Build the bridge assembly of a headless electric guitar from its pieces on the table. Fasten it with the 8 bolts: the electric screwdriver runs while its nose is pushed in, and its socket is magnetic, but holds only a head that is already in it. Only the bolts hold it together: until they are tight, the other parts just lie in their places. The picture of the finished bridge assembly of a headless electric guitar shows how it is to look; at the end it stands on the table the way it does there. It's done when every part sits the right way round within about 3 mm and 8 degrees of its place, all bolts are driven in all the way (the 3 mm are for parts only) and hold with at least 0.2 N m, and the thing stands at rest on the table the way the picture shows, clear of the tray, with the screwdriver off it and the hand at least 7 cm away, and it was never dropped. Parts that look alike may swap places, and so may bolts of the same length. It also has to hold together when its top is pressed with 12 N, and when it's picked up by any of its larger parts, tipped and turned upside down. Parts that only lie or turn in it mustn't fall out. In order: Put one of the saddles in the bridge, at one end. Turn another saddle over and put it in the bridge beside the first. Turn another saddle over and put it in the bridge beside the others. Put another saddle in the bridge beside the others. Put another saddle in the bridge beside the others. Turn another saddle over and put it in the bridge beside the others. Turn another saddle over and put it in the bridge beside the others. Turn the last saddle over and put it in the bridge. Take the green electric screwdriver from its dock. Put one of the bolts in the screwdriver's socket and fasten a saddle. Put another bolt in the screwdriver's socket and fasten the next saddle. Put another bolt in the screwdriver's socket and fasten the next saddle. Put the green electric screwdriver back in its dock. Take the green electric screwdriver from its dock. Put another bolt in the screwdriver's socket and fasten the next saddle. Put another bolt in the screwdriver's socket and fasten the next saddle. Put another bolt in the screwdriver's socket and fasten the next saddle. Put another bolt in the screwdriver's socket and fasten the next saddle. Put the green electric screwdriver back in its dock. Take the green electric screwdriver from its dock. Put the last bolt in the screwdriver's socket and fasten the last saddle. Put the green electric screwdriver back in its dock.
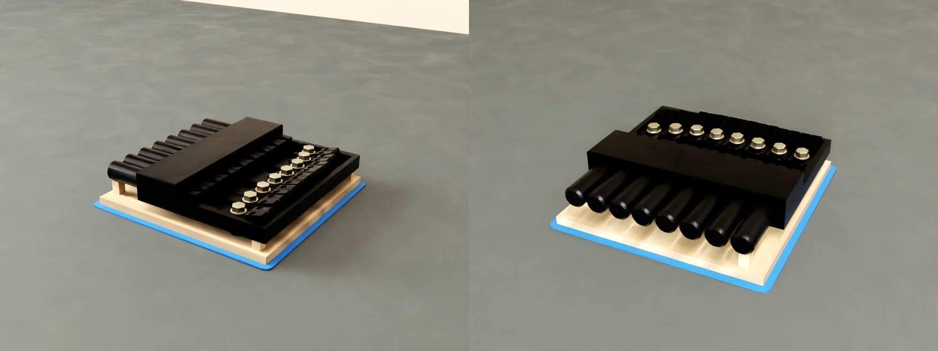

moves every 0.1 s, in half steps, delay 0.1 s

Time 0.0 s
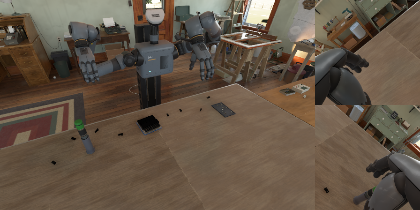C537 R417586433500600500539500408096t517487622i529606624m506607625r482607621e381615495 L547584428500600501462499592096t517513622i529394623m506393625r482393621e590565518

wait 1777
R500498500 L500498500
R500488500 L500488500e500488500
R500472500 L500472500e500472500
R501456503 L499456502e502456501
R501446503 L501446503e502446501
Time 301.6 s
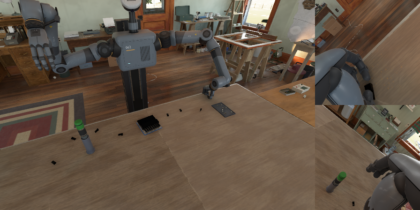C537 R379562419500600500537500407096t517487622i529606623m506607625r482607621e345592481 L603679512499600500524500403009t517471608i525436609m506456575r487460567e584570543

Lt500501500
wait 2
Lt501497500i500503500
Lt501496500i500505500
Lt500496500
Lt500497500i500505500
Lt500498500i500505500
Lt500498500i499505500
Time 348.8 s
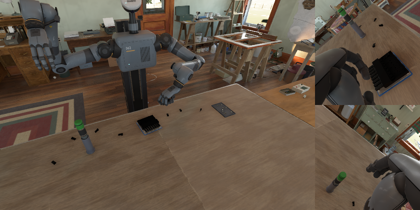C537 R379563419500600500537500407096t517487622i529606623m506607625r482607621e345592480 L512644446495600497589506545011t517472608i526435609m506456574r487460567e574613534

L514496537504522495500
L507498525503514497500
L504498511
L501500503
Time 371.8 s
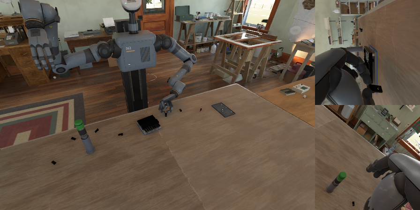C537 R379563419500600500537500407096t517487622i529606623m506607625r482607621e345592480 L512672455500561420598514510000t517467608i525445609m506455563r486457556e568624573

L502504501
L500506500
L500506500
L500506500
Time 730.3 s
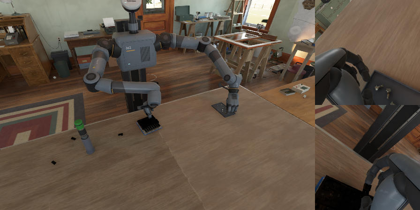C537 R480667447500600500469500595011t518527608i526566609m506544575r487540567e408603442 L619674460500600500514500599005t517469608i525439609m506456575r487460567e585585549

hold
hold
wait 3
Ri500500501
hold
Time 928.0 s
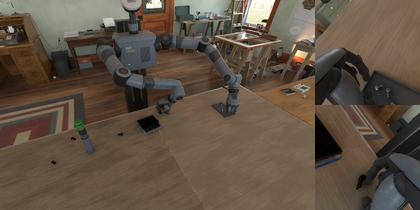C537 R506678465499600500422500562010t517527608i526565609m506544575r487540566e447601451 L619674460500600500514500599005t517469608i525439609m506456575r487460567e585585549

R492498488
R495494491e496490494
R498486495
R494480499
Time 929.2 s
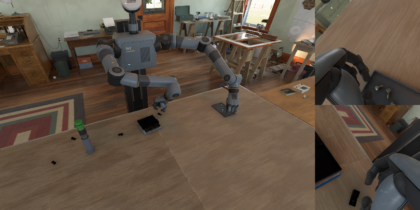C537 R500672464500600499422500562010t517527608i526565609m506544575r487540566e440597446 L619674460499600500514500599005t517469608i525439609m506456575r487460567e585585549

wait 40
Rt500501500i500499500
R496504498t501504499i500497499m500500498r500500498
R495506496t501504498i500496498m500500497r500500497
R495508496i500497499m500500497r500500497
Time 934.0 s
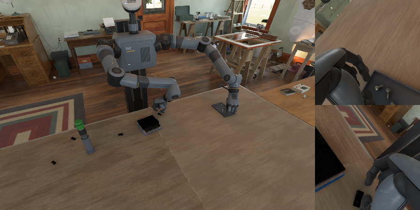C537 R499675463499600500422500562007t518530607i525564609m506544575r487540566e440598446 L619674460500600500514500599005t517469608i525439609m506456575r487460567e585585549

R497508497500502500500
R496508498
R498508499
R500508500
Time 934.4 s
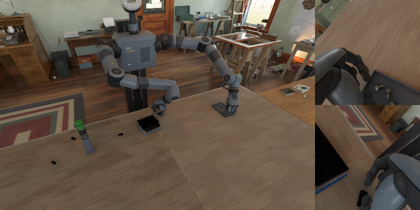C537 R498676462499600500422500563008t517529608i525564609m506544575r487540567e439599446 L619674460500600500514500599005t517469608i525439609m506456575r487460567e585585549

R500508500
hold
R498504499
R499504502
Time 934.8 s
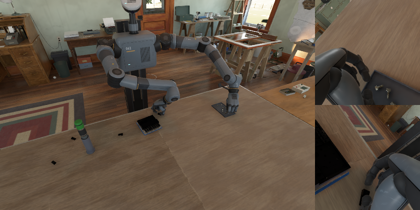C537 R498678462499600500422500563008t517529608i525564609m506544575r487540567e440600446 L619674460500600500514500599005t517469608i525439609m506456575r487460567e585585549

hold
R500502500
R500504500
hold
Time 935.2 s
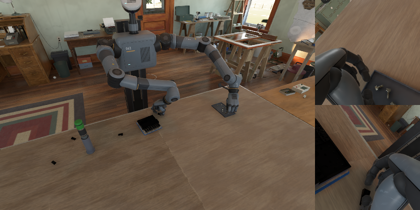C537 R498679462499600500422500563008t517529608i525564609m506544575r487540567e440600446 L619674460500600500514500599005t517469608i525439609m506456575r487460567e585585549

R500500500
hold
hold
Rt499500500
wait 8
Rt501504500i500496500
Ri500495500
R500502500t500504500
Ri500495500
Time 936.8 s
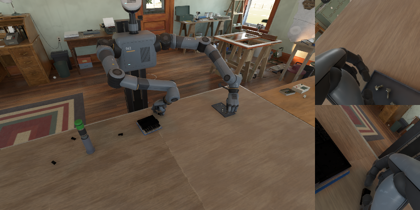C537 R498679462499600500422500563004t517532607i525561609m506544575r487540567e440600447 L619674460500600500514500599005t517469608i525439609m506456575r487460567e585585549

Rt500502500i500495500
Ri500495500
Rt500499500i500499499
Rt501502499i500498498m500500498r500500499
Ri500498498m500500497r500500497
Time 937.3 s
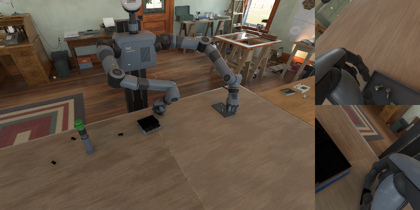C537 R498679462499600500422500563000t517533607i525556609m506544575r487540567e440600447 L619674460500600500514500599005t517469608i525439609m506456575r487460567e585585549

Rt501504499i500496498
Rt500503499m500500497r500500497
Rm500500497r500500497
Rt500504499m500500497
Ri500495498m500500497r500501498
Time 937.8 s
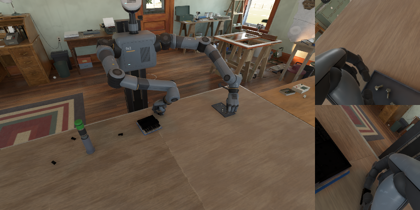C537 R498679462499600500422500563000t517534607i525556609m506544571r487540563e440600447 L619674460500600500514500599005t517469608i525439609m506456575r487460567e585585549

Rt501505498m500500497r500501498
Rt501506498i500494497m500500497r500501498
Rt501507497i500493496r500501497
Rm500501498
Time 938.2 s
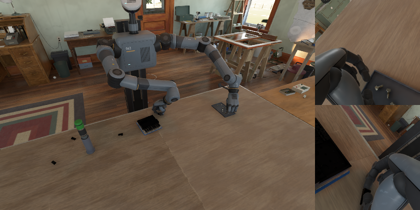C537 R498679462499600500422500563000t517534607i525556609m506544567r487541560e440600447 L619674460500600500514500599005t517469608i525439609m506456575r487460567e585585549

Rm500501498r500501498
Rm500501498r500501498
hold
R500496500
R499492502
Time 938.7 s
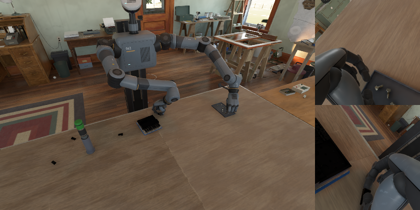C537 R498679462499600500422500563000t517534607i525556609m506545564r486543557e440600447 L619674460500600500514500599005t517469608i525439609m506456575r487460567e585585549

R499486502
R500480500
R500474500
R500470500
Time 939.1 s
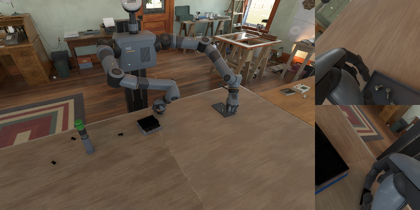C537 R498676462499600499422500563000t517534607i525556609m506545564r486543556e439599446 L619674460500600500514500599005t517469608i525439609m506456575r487460567e585585549

R500480500
R500492500
hold
hold
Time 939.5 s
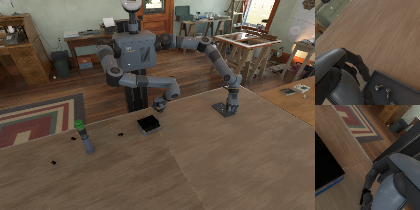C537 R498672462499600500422500563000t517534607i525556609m506545564r486543556e438597445 L619674460500600500514500599005t517469608i525439609m506456575r487460567e585585549

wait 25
Ri499493497
hold
hold
hold
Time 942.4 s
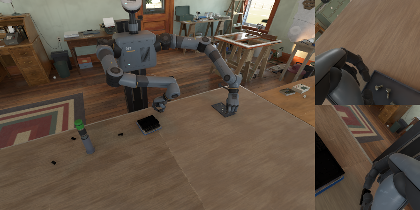C537 R498672462499600500422500563000t517534607i525556609m506545564r486543556e439597445 L619674460500600500514500599005t517469608i525439609m506456575r487460567e585585549

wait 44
R500496500
R496480498500502500500
R490460493500506500500
R479448484501516498500
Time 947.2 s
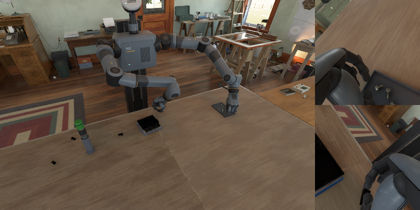C537 R498670462499600500422500563000t517534608i525555609m506545564r486543556e438597445 L619674460499600500514500599005t517469608i525439609m506456575r487460567e585585549

R466446474500528500500
R459466469500534500500e440476478
R460488467502534501500i499493496
R460500467502534501500
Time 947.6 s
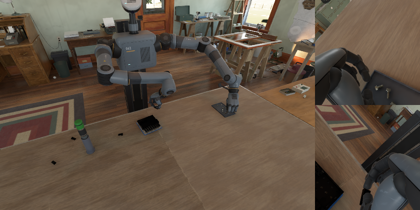C537 R492660458500600499435501576000t517534608i525555609m506545564r486543556e427591440 L619674460499600500514500599005t517469608i525439609m506456575r487460567e585585549

R461502465500534500500
R463506466500534500500
R464514467502534501500
R470522474502528501500
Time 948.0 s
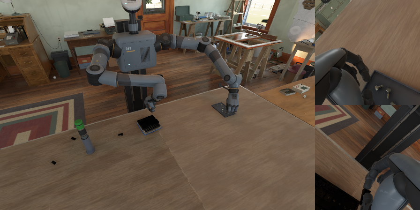C537 R483661451500600500456500590000t517534608i525555609m506545564r486543556e415591438 L619674460499600500514500599005t517469608i525439609m506456575r487460567e585585549

R476530481500520500500
R487532490
R495532496e504508502
R500526500
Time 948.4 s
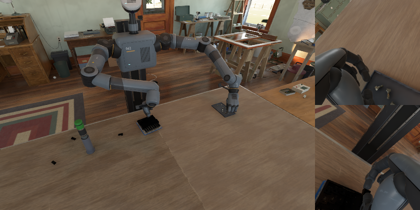C537 R478667446500600500471500596000t517534608i525555609m506545564r486543556e408593439 L619674460500600500514500599005t517469608i525439609m506456575r487460567e585585549

R500518500
R500510500
R500504500
hold
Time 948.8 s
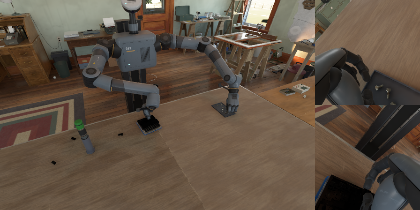C537 R478671446500600500470500595000t517534608i525555609m506545564r486543556e410595439 L619674460500600500514500599005t517469608i525439609m506456575r487460567e585585549

hold
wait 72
Ri500493495
hold
hold
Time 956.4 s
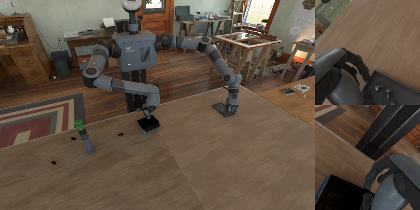C537 R478671446500600500470500595000t517534608i525555609m506545564r486543556e410595439 L619674460500600500514500599005t517469608i525439609m506456575r487460567e585585549

hold
hold
hold
hold
hold
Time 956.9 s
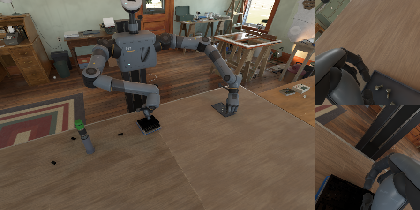C537 R478671446500600500470500595000t517533608i525555609m506545564r486543556e410595439 L619674460500600500514500599005t517469608i525439609m506456575r487460567e585585549

hold
hold
hold
Ri500494496
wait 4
Rt502508497
hold
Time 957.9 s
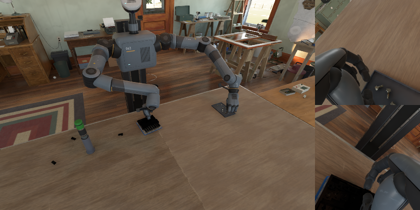C537 R478671446500600500470500595000t517533608i525555609m506545564r486543556e410595439 L619674460500600500514500599005t517469608i525439609m506456575r487460567e585585549

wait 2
Rt502508496
hold
Ri500494497
hold
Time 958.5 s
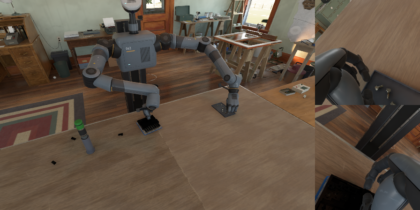C537 R478671446500600500470500595000t517533608i525555609m506545564r486543556e410595439 L619674460500600500514500599005t517469608i525439609m506456575r487460567e585585549

hold
hold
hold
hold
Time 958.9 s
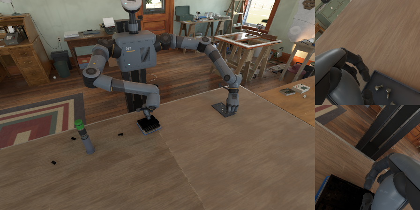C537 R478671446500600500470500595000t517533608i525555609m506545564r486543556e410595439 L619674460500600500514500599005t517469608i525439609m506456575r487460567e585585549

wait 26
Ri500494497
hold
hold
hold
hold
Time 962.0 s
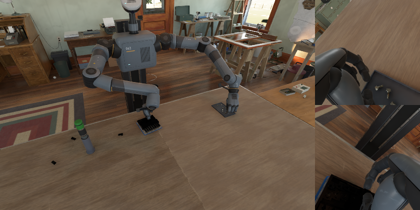C537 R478671446500600500470500595000t517534608i525555609m506545564r486543556e410595439 L619674460500600500514500599005t517469608i525439609m506456575r487460567e585585549

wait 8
Rt502508495
hold
hold
Rt502508496
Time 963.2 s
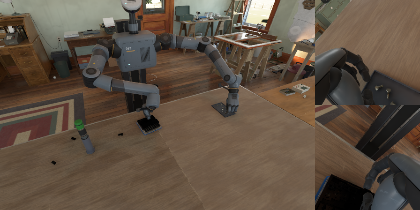C537 R478671446500600500470500595000t517534607i525556609m506545564r486543556e410595439 L619674460500600500514500599005t517469608i525439609m506456575r487460567e585585549

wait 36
R497502501500502500500
hold
R500504500
R500506500
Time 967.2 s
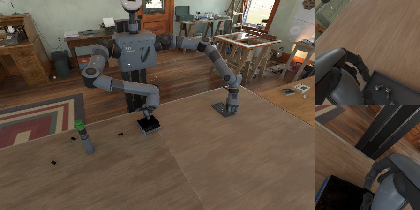C537 R478671446500600500471500596000t517534607i525556609m506545564r486543556e409595439 L619674460500600500514500599005t517469608i525439609m506456575r487460567e585585549

hold
R497504501
R497506501
hold
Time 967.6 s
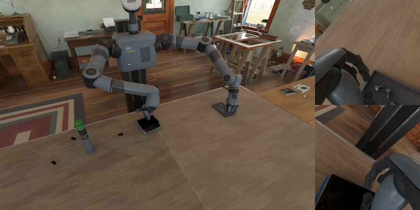C537 R478672446500600500471500596000t517534607i525556609m506545564r486543556e409595439 L619674460500600500514500599005t517469608i525439609m506456575r487460567e585585549

R500502500
hold
hold
Rt502507497
hold
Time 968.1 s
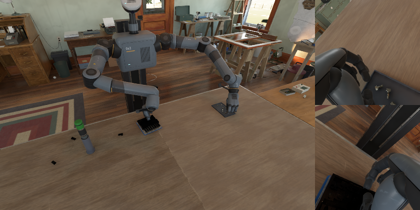C537 R478673447500600500471500596000t517534607i525556609m506545564r486543556e409596439 L619674460500600500514500599005t517469608i525439609m506456575r487460567e585585549

hold
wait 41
Rt501507497
hold
hold
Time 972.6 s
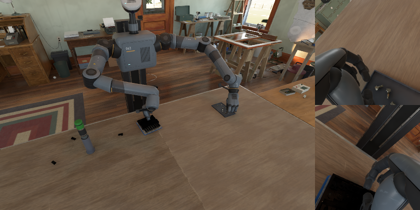C537 R478673447500600500471500596000t517534607i525556609m506545564r486543556e409596439 L619674460500600500514500599005t517469608i525439609m506456575r487460567e585585549

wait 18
Rt502507497
hold
hold
hold
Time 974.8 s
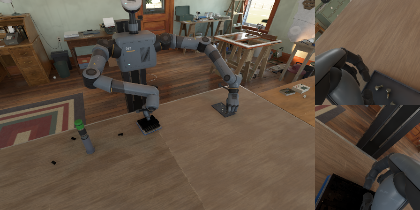C537 R478673447500600500471500596000t517534608i525556609m506545564r486543556e409596439 L619674460500600500514500599005t517469608i525439609m506456575r487460567e585585549

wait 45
Ri499493496
hold
hold
hold
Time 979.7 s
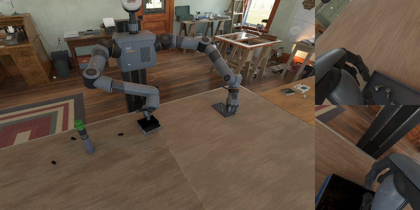C537 R478673447500600500471500596000t517534608i525555609m506545564r486543556e409596439 L619674460500600500514500599005t517469608i525439609m506456575r487460567e585585549

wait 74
R499500497
R499502497
hold
R500502500t501508497i499492496
R500502500
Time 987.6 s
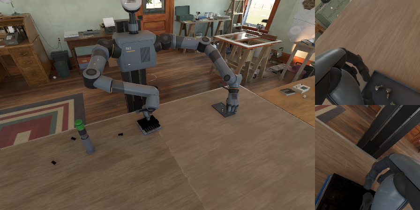C537 R478674446500600500471500596000t517534608i525555609m506545564r486543556e409596439 L619674460500600500514500599005t517469608i525439609m506456575r487460567e585585549

R500502500
R500500500
hold
hold
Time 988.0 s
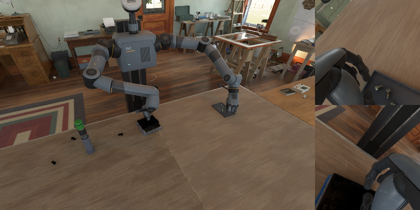C537 R478674446500600500471500596000t517534608i525555610m506545564r486543556e409596439 L619674460500600500514500599005t517469608i525439609m506456575r487460567e585585549

hold
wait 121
Rt502508496
hold
hold
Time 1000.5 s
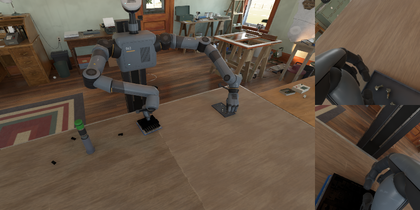C537 R478674446500600500471500596000t517534608i525555610m506545564r486543556e409596439 L619674460500600500514500599005t517469608i525439609m506456575r487460567e585585549

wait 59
R500502500
R501504498
Ri499492495
hold
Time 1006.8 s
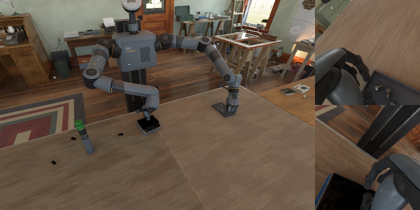C537 R478674446500600500471500596000t517534608i525555610m506545564r486543556e409596439 L619674460500600500514500599005t517469608i525439609m506456575r487460567e585585549

hold
R498504499
R500504500
Rt501508497
hold
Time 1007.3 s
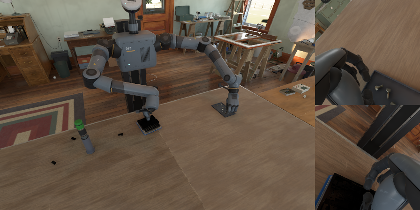C537 R478674446500600500471500596000t517535607i525554609m506545564r486543556e409596439 L619674460500600500514500599005t517469608i525439609m506456575r487460567e585585549

R502506496
Rt500500501i500497499
Rt500500501r500500501
Rt500501500i500497499
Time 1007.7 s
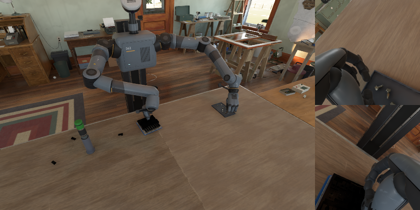C537 R478674446500600500471500596000t518541605i524550606m506545564r486543557e409596439 L619674460500600500514500599005t517469608i525439609m506456575r487460567e585585549

Ri500496499
hold
Rr500500499
R500506496t501502500
hold
Ri500496499
hold
hold
Ri500495498
hold
hold
Rt501503499
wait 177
R502506496t501502500i500496499
R501502498t500498501i500501500m500499503r500499504
R500500500t500495502i501506501m500498507r500500506
R500498500t499491503i501511502m500500508r500498508
